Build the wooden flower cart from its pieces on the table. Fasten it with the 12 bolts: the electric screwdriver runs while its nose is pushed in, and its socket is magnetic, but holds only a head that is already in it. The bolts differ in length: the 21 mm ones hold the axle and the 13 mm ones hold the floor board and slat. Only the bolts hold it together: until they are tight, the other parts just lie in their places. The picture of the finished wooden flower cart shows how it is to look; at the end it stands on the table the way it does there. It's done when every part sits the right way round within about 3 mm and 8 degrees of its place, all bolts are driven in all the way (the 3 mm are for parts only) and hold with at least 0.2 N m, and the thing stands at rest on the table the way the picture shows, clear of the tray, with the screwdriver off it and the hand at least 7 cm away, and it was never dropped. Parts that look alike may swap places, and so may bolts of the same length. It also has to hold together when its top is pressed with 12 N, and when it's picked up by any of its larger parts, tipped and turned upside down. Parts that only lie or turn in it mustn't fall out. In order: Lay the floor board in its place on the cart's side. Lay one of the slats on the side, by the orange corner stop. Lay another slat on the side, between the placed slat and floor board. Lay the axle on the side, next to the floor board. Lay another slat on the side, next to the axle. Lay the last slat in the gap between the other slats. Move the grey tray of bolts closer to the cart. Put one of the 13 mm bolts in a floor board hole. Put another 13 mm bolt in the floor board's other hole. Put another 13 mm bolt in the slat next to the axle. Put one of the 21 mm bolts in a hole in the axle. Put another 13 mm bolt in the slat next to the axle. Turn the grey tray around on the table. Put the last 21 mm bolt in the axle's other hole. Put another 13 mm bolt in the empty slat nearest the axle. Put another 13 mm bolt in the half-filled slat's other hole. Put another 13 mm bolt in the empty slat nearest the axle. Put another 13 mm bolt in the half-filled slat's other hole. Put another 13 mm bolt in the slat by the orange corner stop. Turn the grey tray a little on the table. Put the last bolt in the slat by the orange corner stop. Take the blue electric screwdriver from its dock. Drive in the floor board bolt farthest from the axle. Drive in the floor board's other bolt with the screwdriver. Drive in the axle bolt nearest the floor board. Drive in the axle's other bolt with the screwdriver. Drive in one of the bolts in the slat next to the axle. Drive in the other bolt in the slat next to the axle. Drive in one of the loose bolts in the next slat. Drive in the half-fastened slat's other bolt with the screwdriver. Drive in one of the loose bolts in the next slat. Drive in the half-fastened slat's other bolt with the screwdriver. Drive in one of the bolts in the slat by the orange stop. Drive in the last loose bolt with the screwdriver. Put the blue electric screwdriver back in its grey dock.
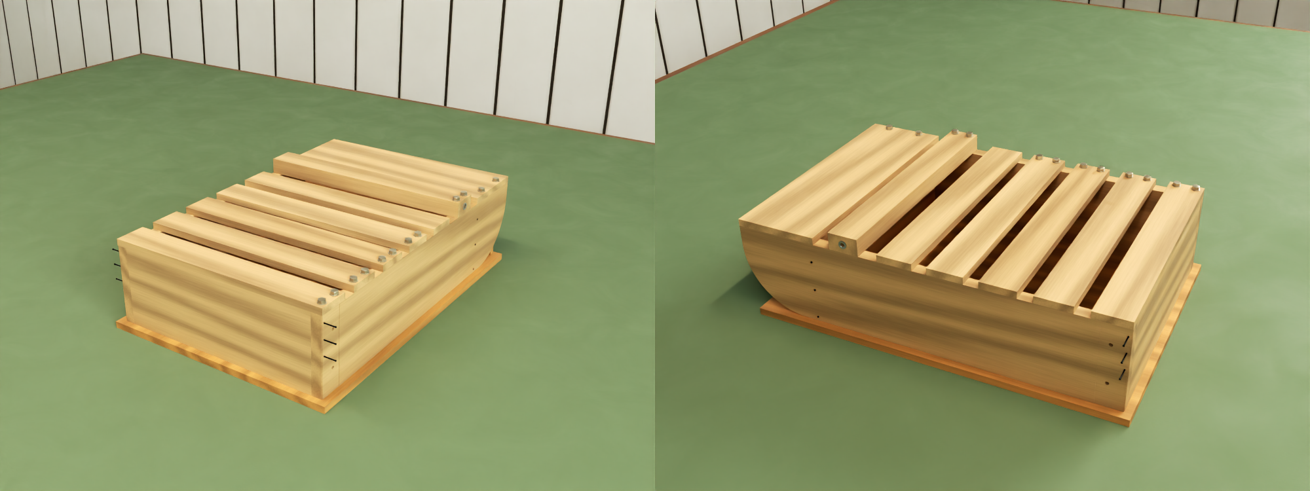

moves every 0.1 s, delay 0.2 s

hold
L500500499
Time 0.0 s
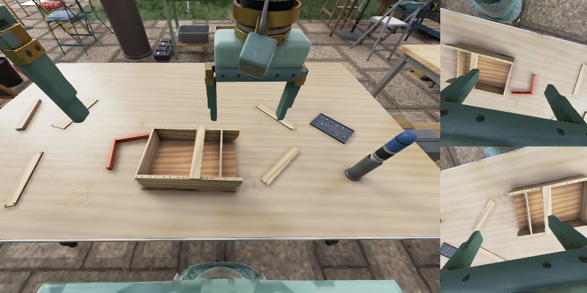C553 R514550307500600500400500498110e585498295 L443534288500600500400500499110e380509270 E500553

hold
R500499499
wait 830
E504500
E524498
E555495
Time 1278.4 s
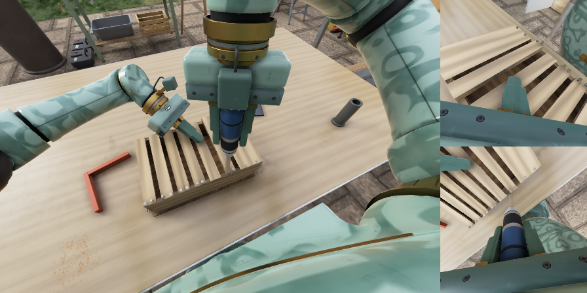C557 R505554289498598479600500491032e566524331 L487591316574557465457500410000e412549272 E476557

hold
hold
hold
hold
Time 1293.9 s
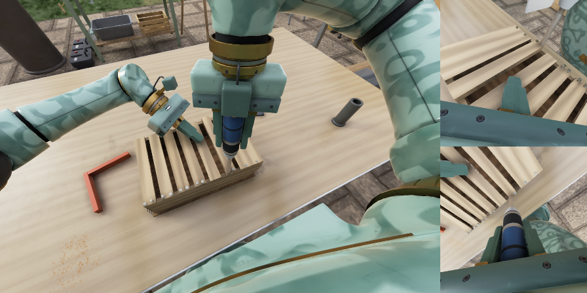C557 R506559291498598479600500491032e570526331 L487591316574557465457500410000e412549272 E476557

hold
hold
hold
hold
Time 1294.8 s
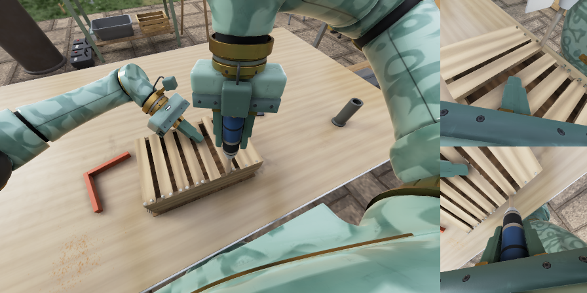C557 R506559291498598479600500491032e569526331 L487591316574557465457500410000e412549272 E476557

R500501500
R500497500
R500494500
R499492500
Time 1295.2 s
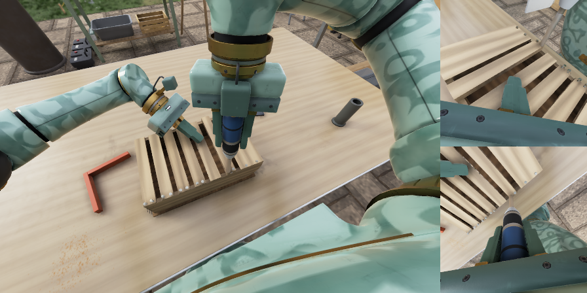C557 R506558291498598479600500491032e569525331 L487590315574557465457500410000e412549272 E476557

R498488500
R494490497
R489494495
R483497492
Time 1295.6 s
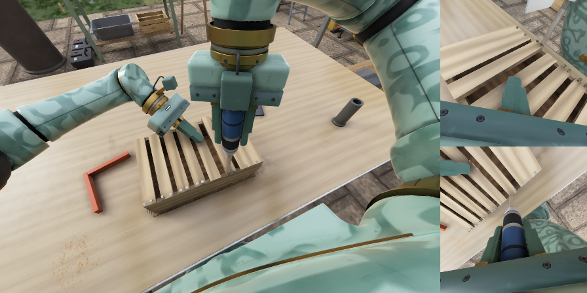C557 R505555291498598480600500491032e567523331 L487590315574557465457500410000e412549272 E476557

R477499489
R475500488
R476501488
R482502491
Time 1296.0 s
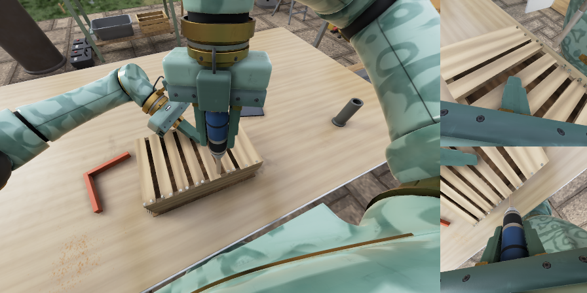C557 R497554286499598480600499491032e556522331 L487590315574557465457500410000e412549272 E476557

R488504494
R493504497
R497503498
hold
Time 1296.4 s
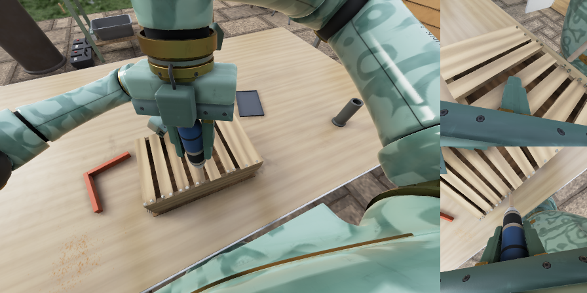C557 R490556283499598479600500491032e549522331 L488590315574557465457500410000e412549272 E476557

hold
hold
hold
hold
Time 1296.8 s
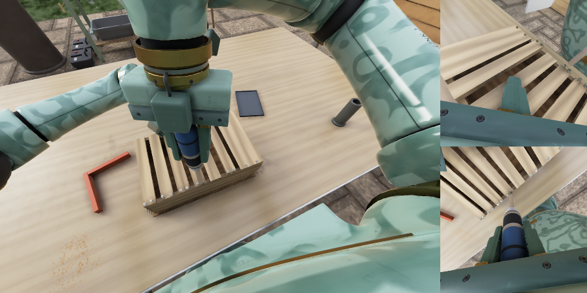C557 R489556283498598479600500491032e549523331 L487590315574557465457500410000e412549272 E476557

hold
hold
hold
hold
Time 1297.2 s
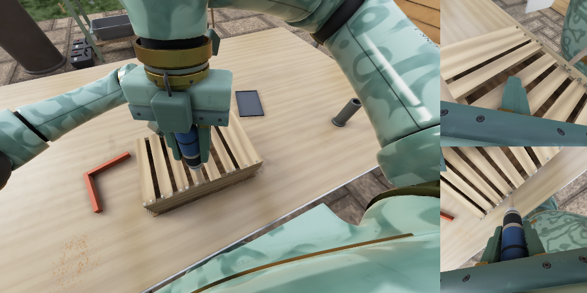C557 R490556283498598479600500491032e549523331 L487590315574557465457500410000e412549272 E476557

hold
hold
hold
hold
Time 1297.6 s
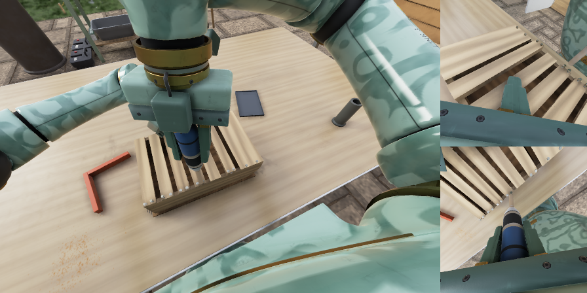C557 R490556283498598479600500491032e549523331 L487590315574557465457500410000e412549272 E476557

hold
hold
hold
hold
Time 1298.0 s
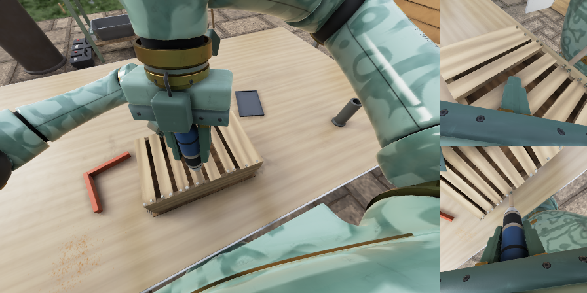C557 R490556283498598479600500491032e549523331 L487590315574557465457500410000e412549272 E476557

hold
hold
hold
hold
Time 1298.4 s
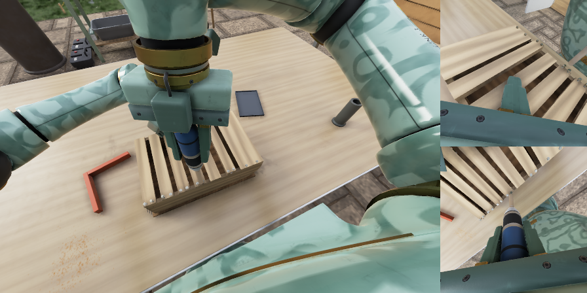C557 R490556283498598479600500491032e549523331 L487590315574557465457500410000e412549272 E476557

hold
hold
hold
hold
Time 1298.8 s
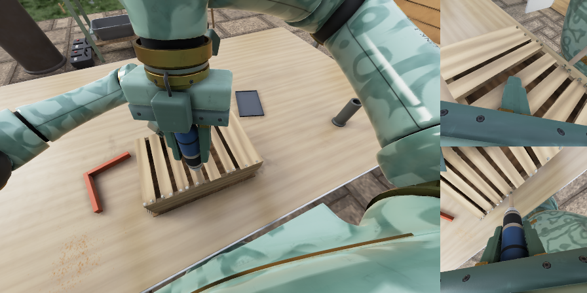C557 R490556283498598479600500491032e549523331 L487590315574557465457500410000e412549272 E476557

hold
hold
hold
hold
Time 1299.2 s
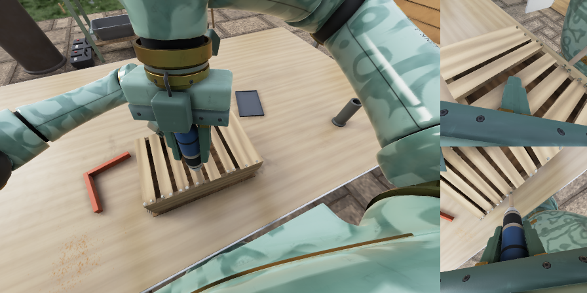C557 R490556283498598479600500491032e549523331 L487590315574557465457500410000e412549272 E476557

hold
hold
hold
hold
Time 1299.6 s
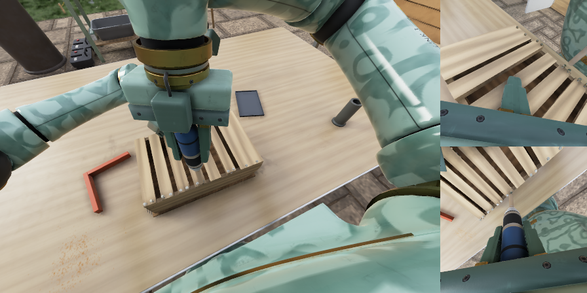C557 R490556283498598479600500491032e549523331 L487590315574557465457500410000e412549272 E476557

hold
hold
hold
hold
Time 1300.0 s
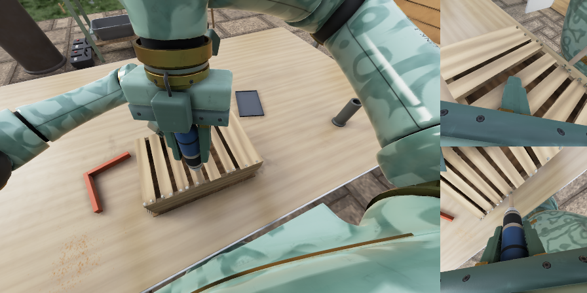C557 R490556283498598479600500491032e549523331 L487590315574557465457500410000e412549272 E476557

hold
hold
hold
hold
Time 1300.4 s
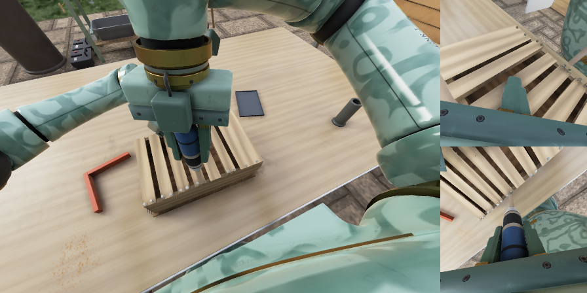C557 R490556283498598479600500491032e549523331 L487590315574557465457500410000e412549272 E476557

hold
hold
hold
hold
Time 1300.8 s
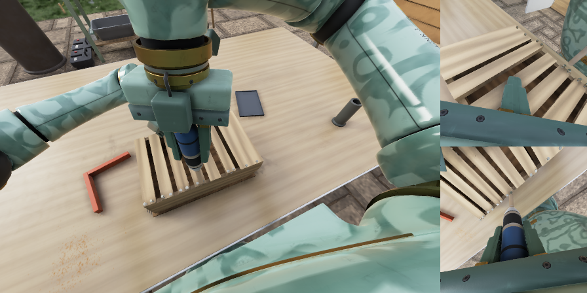C557 R490556283498598479600500491032e549523331 L487590315574557465457500410000e412549272 E476557

hold
hold
hold
hold
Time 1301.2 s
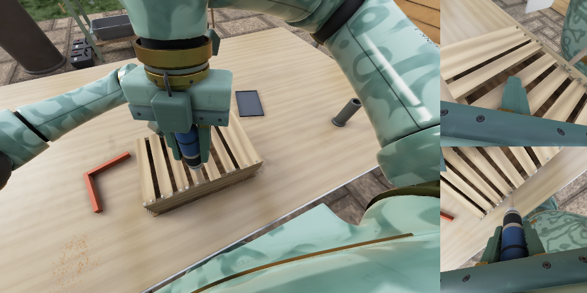C557 R490556283498598479600500491032e549523331 L487590315574557465457500410000e412549272 E476557

hold
hold
hold
hold
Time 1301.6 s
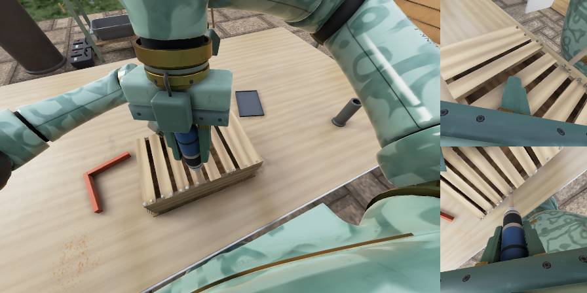C557 R490556283498598479600500491032e549523331 L487590315574557465457500410000e412549272 E476557

hold
hold
hold
hold
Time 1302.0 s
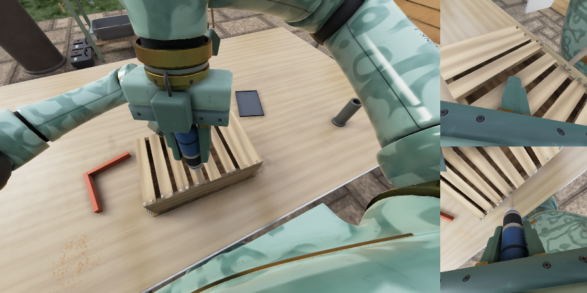C557 R490556283498598479600500491032e549523331 L487590315574557465457500410000e412549272 E476557

hold
hold
hold
hold
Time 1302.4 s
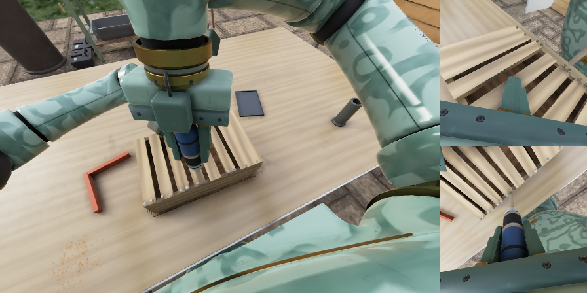C557 R490556283498598479600500491032e549523331 L487590315574557465457500410000e412549272 E476557

hold
hold
hold
hold
hold
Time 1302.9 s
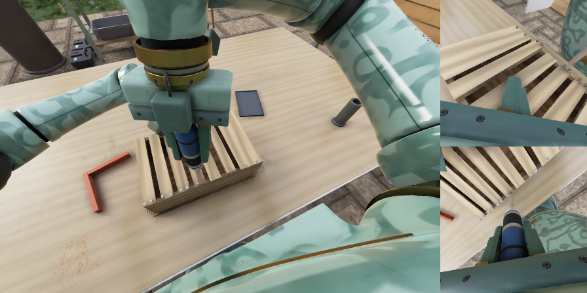C557 R490556283498598479600500491032e549523331 L487590315574557465457500410000e412549272 E476557

hold
hold
hold
hold
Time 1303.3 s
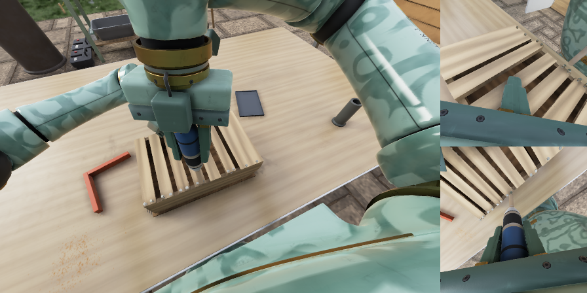C557 R490556283498598479600500491032e549523331 L487590315574557465457500410000e412549272 E476557

hold
hold
hold
hold
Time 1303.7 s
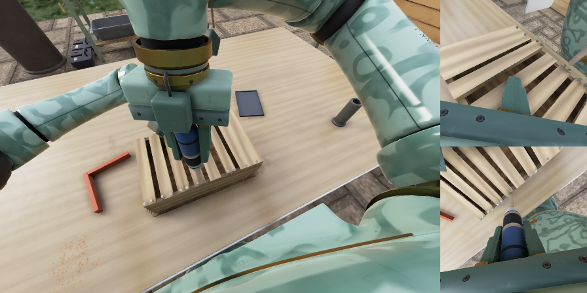C557 R490556283498598479600500491032e549523331 L487590315574557465457500410000e412549272 E476557

hold
hold
hold
hold
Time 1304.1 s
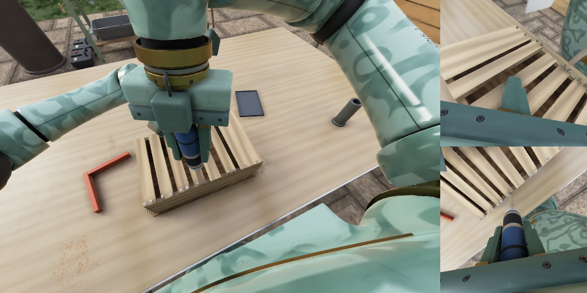C557 R490556283498598479600500491032e549523331 L487590315574557465457500410000e412549272 E476557

hold
hold
hold
hold
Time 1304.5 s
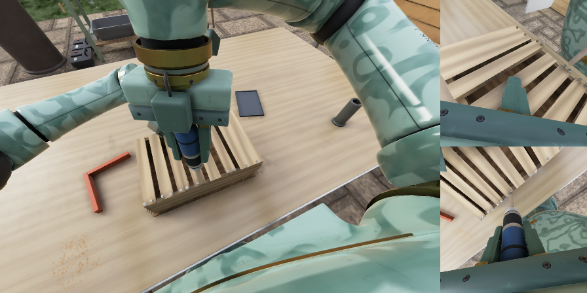C557 R490556283498598479600500491032e549523331 L487590315574557465457500410000e412549272 E476557

hold
hold
hold
hold
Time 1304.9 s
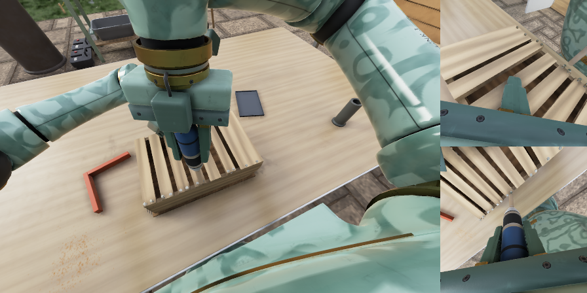C557 R490556283498598479600500491032e549523331 L487590315574557465457500410000e412549272 E476557

hold
hold
hold
hold
hold
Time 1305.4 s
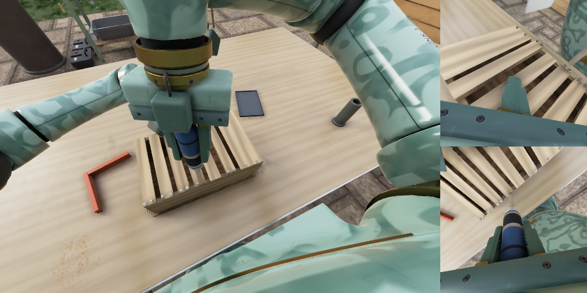C557 R490556283498598479600500491032e549523331 L487590315574557465457500410000e412549272 E476557

hold
hold
hold
hold
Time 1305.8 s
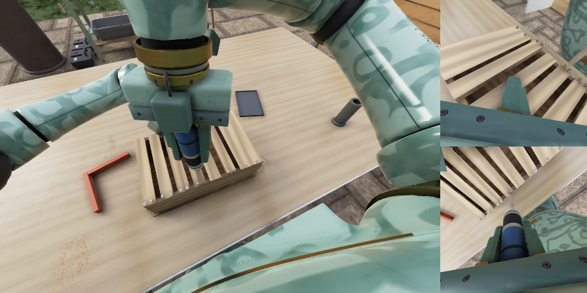C557 R490556283498598479600500491032e549523331 L487590315574557465457500410000e412549272 E476557

hold
hold
hold
hold
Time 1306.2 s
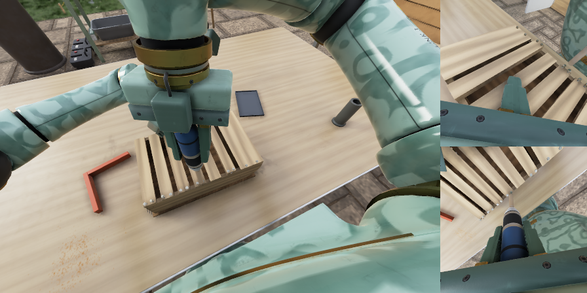C557 R490556283498598479600500491032e549523331 L487590315574557465457500410000e412549272 E476557

hold
hold
hold
hold
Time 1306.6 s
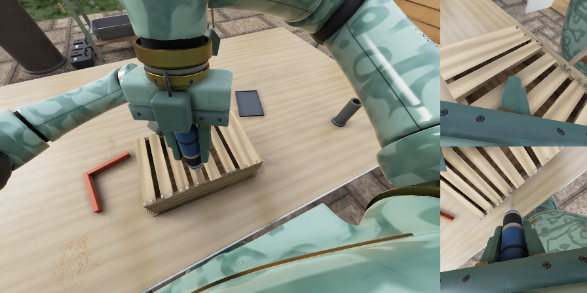C557 R490556283498598479600500491032e549523331 L487590315574557465457500410000e412549272 E476557

hold
R501500502
R501501504
R501502504
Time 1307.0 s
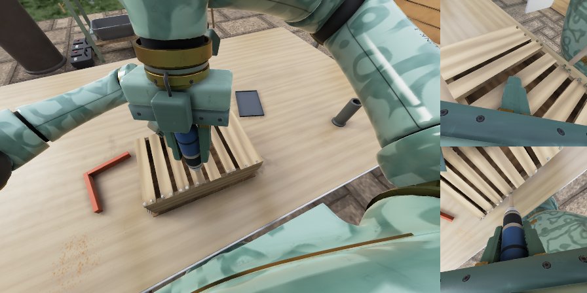C557 R490556283498598479600500491032e549523331 L487590315574557465457500410000e412549272 E476557

R501502503
R501502501
R501502500
R501502500
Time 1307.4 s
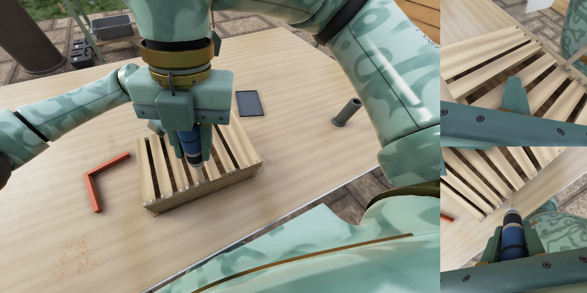C557 R490558284498598479600500491032e550523331 L487590315574557465457500410000e412549272 E476557

hold
R500500501
hold
R501499501
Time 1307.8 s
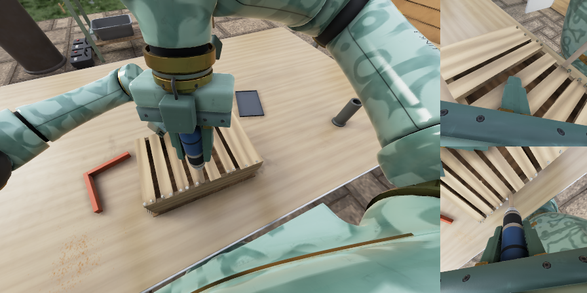C557 R490559284498598479600500491032e551524331 L487590315574557465457500410000e412549272 E476557

R501499501
hold
hold
hold
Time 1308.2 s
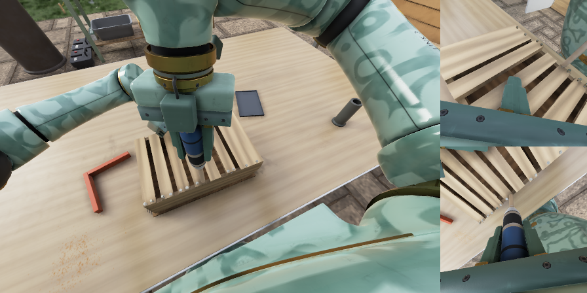C557 R490559285498598479600500491032e551524332 L487590315574557465457500410000e412549272 E476557

hold
hold
hold
hold
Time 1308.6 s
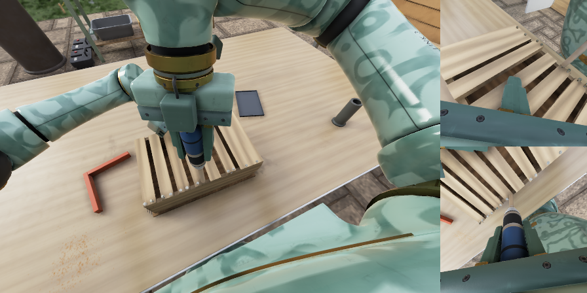C557 R490559285498598479600500491032e551524332 L487590315574557465457500410000e412549272 E476557

hold
hold
hold
hold
